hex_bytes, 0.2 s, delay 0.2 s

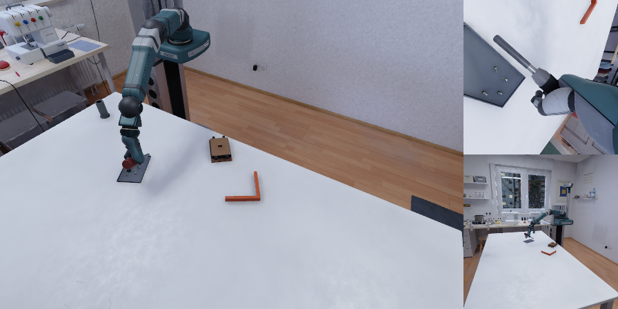R -389 695 594, -65 65 -40, 75 45 -49, 0, tips 35 65 102, 20 40 65, 6 40 63. Base. Camera 780, 1 71 70, 100 -2 0

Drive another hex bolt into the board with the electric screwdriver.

7797C67CC7F06BB91CFFF800800800800800800800800800800800800
